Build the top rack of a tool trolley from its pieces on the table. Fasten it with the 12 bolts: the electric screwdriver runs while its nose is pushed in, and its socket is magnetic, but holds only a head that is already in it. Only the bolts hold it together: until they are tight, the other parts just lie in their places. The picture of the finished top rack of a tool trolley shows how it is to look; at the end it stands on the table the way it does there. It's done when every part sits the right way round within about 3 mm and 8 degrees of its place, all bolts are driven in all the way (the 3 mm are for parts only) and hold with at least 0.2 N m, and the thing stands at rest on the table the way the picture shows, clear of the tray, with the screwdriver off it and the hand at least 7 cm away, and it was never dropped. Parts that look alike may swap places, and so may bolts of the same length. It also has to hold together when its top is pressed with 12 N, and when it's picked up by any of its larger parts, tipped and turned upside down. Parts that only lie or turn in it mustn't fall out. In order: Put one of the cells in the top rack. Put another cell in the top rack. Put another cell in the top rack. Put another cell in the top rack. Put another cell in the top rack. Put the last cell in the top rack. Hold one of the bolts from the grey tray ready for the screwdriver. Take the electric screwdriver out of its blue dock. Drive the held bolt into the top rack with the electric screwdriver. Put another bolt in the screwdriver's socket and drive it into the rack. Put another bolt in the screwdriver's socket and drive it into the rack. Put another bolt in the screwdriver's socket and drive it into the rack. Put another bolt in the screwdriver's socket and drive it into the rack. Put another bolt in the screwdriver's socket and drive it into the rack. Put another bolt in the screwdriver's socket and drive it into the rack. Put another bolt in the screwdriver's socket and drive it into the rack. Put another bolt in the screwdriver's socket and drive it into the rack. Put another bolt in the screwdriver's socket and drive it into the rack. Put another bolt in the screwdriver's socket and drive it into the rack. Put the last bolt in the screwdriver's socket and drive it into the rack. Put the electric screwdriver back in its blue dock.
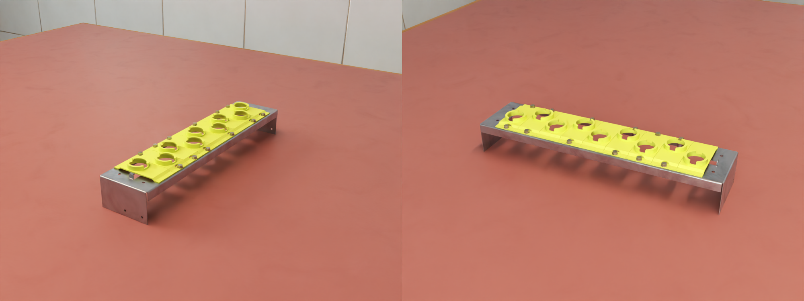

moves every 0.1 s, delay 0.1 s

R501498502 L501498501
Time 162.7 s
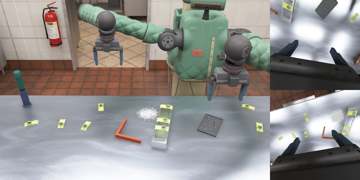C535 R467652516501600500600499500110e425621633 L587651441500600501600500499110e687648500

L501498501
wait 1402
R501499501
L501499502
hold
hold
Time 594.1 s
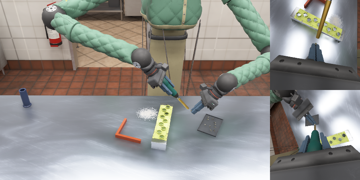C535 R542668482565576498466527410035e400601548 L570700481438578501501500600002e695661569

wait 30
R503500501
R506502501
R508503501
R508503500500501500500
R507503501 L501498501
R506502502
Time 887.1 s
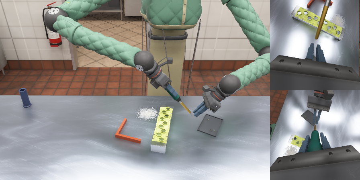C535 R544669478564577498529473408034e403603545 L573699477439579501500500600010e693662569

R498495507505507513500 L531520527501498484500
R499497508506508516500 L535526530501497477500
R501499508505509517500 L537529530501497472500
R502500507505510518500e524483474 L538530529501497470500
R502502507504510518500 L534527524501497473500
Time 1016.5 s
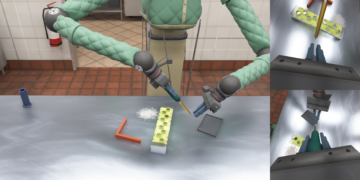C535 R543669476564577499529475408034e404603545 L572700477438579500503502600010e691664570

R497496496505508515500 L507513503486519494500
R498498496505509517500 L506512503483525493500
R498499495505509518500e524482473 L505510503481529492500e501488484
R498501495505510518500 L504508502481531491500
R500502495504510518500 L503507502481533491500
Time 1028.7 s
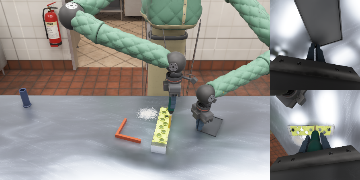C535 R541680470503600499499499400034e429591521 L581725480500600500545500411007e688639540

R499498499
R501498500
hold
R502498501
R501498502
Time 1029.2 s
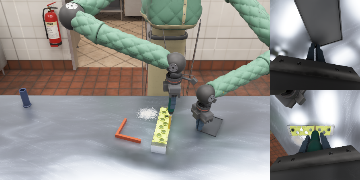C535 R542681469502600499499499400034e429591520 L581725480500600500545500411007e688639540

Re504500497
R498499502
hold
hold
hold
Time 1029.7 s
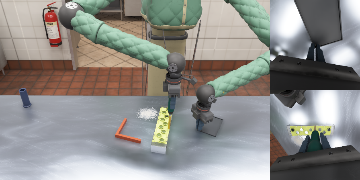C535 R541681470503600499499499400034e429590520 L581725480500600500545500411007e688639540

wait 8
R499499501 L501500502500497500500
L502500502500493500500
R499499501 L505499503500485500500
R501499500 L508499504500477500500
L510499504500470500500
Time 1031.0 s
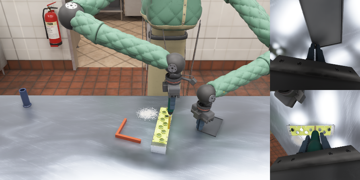C535 R541681470503600499499499400034e429590520 L582725480500600500561500421007e689641542

R502499501 L510499504500466500500e500509510
R501499502 L510500504500467499500
L509500504500470499500
R500499502 L505500503500477500500
R499499502 L503500501500486500500
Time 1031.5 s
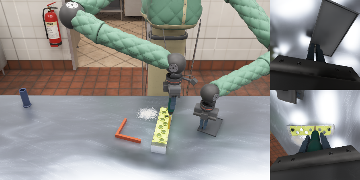C535 R541681470502600499499499400034e430590520 L587726482500600501593500463007e691646549

R499499501 L501500501500494500500
hold
R500499500 L500499501
hold
R501499501
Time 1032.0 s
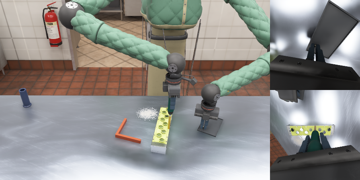C535 R541681470502600499499499400034e429590520 L587726482500600501595500468007e691646549

L500499501500500500505
hold
hold
hold
hold
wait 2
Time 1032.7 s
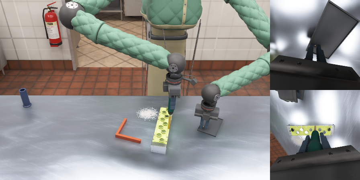C535 R541681470502600499499499400034e430590520 L587726482500600501595500468012e692646549

hold
R500499501
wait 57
R500501501 L500499500
R500502501 L499499499500500500503
R500503501 L499499498500501500500
R500503501 L498500497500501500496
R500503501
L499500499
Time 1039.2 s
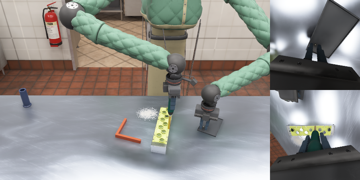C535 R541682470502600499499499400034e430590520 L587726481500600501595500468011e690646549

L500500499500500500489
hold
L499500501
R500503502
hold
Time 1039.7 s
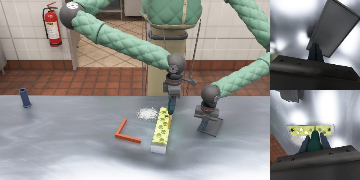C535 R541682470502600499499499400034e430590520 L587726480500600501595500468002e690646548

hold
R500502501
hold
hold
R500502501
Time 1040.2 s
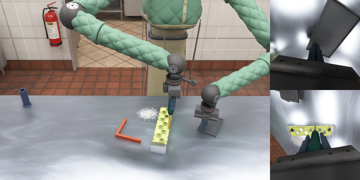C535 R541683470502600499499499400034e430591520 L587726480500600501595500468002e690646548

hold
hold
hold
R500502501
hold
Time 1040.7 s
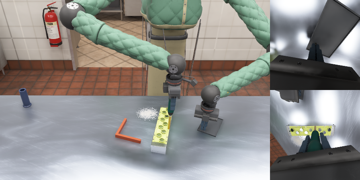C535 R541683470502600499499499400034e430591520 L587726480500600501595500468002e690646548

hold
hold
R500502501
hold
hold
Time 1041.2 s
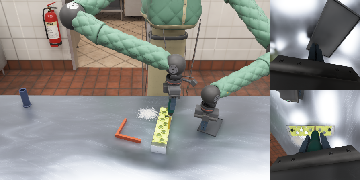C535 R541683470502600499499499400034e430591520 L587726480500600501595500468002e690646548

R499503501
hold
hold
hold
hold
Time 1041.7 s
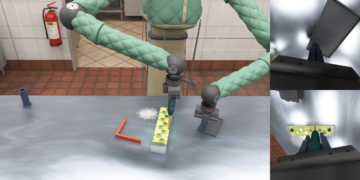C535 R541683470502600499499499400034e430591520 L587726480500600501595500468002e690646548

hold
hold
hold
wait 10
R500501501 L500498501
R501500502498500500500 L500496501
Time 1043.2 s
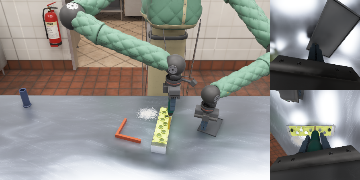C535 R541683470502600499499499400034e430591520 L586726480500600501595500468002e690646548

R502499504497500501500 L499491501500498501500
R503499507494500501500 L498487501500494502500
R503499511491500501500 L496483500500487504500
R502500514489500502500 L494482500501481507500
R503501516488500502500 L492482499502474509500e501507508
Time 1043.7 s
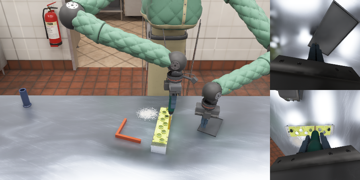C535 R542683473499599488499488401034e429590520 L585720480494600501598506484002e692647550

R503503516487500502500 L490484499503469511500
R503504517487500503500 L489485498504467511500
R503504517487500503500 L490487499506467511500
R504504517488500503500 L489486499508467512500
R503503515490500502500 L488485499509467512500e496514511
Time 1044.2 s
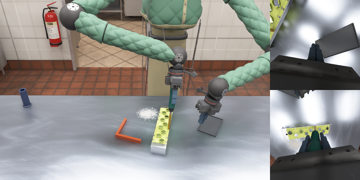C535 R544684481494593464501464407034e430592520 L580713479474597501588523541002e693653558

R503500513493500501500 L488485499510467512500
R502496509496500501500 L488485499511468512500
R501491505499500499500 L488486500513469512500
R498486502501501497500 L488486499515469512500
R495482500503502493500e485493508 L488486498516470511500
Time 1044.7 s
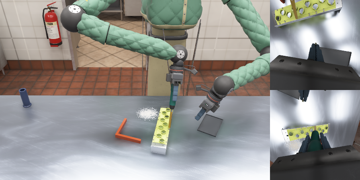C535 R545683484493590458500458409034e431593520 L575706478455589501551525582002e692659564

R494479498505503488500 L489486498516471511500
R494479495507504484500 L489486499515475510500
R494480495508505482500 L491488500514479509500
R495481494509506481500 L494492500510485506500e493507501
R496483494510506481500e475501520 L497495500507491504500
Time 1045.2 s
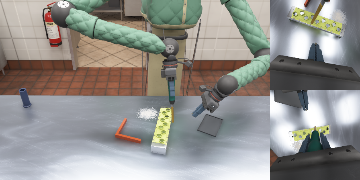C535 R542673482516594470483472405034e415591530 L570700477439579500504503600002e687667570

R497486494510505481500 L499497500503496502500
R498488495510505481500
R498492496511505481500
R499493496512505481500 L500498501500500500500
R499494495512505482500
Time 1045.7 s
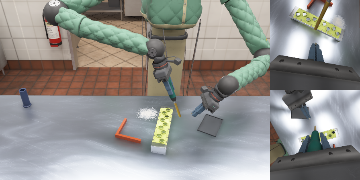C535 R541668479545588485469499405034e405594540 L569700476438578500501500600002e687667571

R499495496512505483500
R499497496511504485500
R501497497509504486500
R502498499507503490500e501511502
R501498500504501494500
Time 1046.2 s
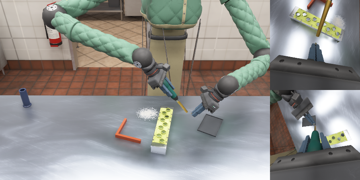C535 R541668477565576496466525409034e401600546 L569700476438578501501500600002e687667571

R500499501502500498500
R501498501
hold
hold
hold
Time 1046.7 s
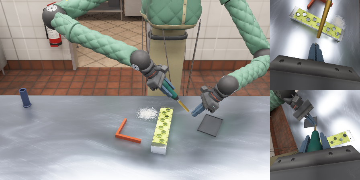C535 R541668477566575497466527410034e401600546 L569700476438578501501500600002e687667570

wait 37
R503499501
R506501501
R508502501 L501499501
R509503500
R508503500
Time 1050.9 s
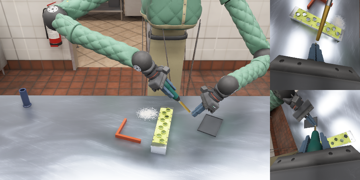C535 R544669476566575497466527410034e403601545 L569700476438578501501500600002e687667570

R506503501 L501498501
R504502501
R503502501
R503502501
R504503501
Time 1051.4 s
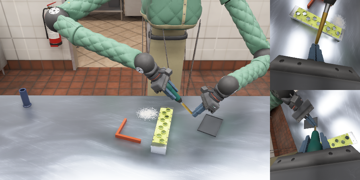C535 R546671476567575498466527410034e404603544 L570700476438579501501500600002e687667570

hold
hold
R501499501
R501498501498498500500
R501497502490489501500
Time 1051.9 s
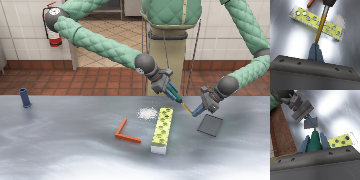C535 R546671476567574498467526409034e405603543 L570700476438579501501500600001e687667570

R501497502481479501500
R501498503474471500500
R501499503471467500500
R500498503473469500500e504506498
R500498503476472500500
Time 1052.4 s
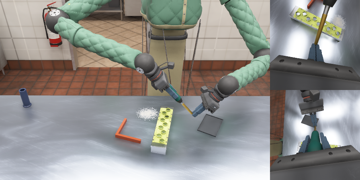C535 R546671477567574499514485402034e404605544 L570700476438579500501500600002e687667570

R499497502484482500500
R499496502
hold
R499497501500500500500
hold
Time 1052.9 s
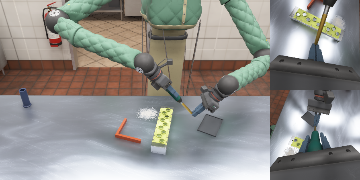C535 R545671477567574499530472409034e404606545 L569700476438578501501500600001e687668570

R500497501
hold
hold
hold
hold
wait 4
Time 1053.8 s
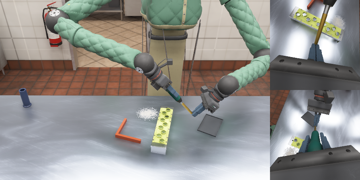C535 R545671477567574499530472409034e404606545 L569700476438578501501500600001e687668570

hold
hold
hold
hold
hold
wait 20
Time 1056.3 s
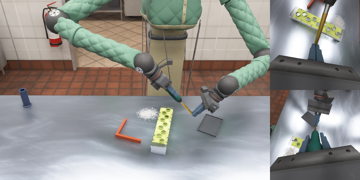C535 R545671477567574499530472409034e404605545 L569700476438578501501500600001e687668570

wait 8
L500499501500500500514
L500499501500500500508
hold
hold
R500497502 L501498502
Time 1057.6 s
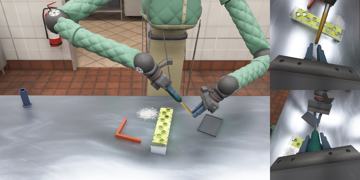C535 R545671477567574499530472409034e404605545 L569700476438578501501500600009e687668570

R499496502 L503497501
R497495501500500501500 L507495502
R494494500500501502500 L514492503500500499500
R491493500502503505500 L523491507499501497500
R489493500503504509500 L533489510498502494505
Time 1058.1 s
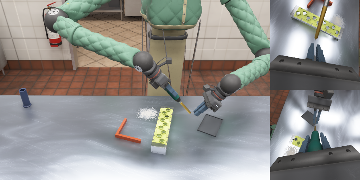C535 R543669477565576499529474408034e403603545 L575698477439579501501500600009e691666572

R488494500505506513500 L542489514497504489500
R487495498505508516500 L551489516496506483500
R486497497505509517500 L555490518496507479500
R485499497505510518500e515480480 L558488520497508477500
R485501497505510519500 L557488520498509476505
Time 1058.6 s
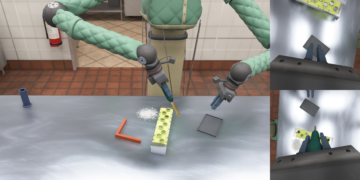C535 R535668476541591499520489403034e406593539 L600692485465594500512505599014e709652574

R486502497504510518500 L553492518498509477500e522470496
R487504497503510518500 L546496515499508479500
R488508498502511518500 L539499514499507483500
R490511498501510516500 L528502511500505488500
R491513498501508513500 L516503507
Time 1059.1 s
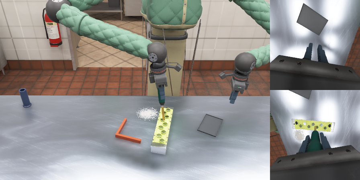C535 R529672474511599499504498400034e414587531 L622691493497600500526501597019e719640576

R493510498500505509500 L507502503500501497504
R495507500500503505500
R496503501
hold
L499498501500500500497
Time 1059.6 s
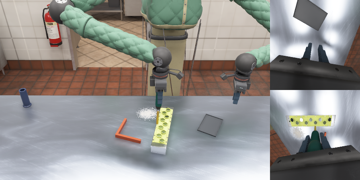C535 R527676473503600499499499400034e416587529 L624692493499600500527500596023e720640577

R500498501500500501500
R500498501
hold
hold
hold
hold
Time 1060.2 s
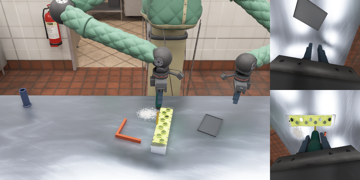C535 R527676473502600499499499400034e417587528 L624692493499600500527500596020e720640577

hold
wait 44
R499499501
R499501501
R500503501
R500505501
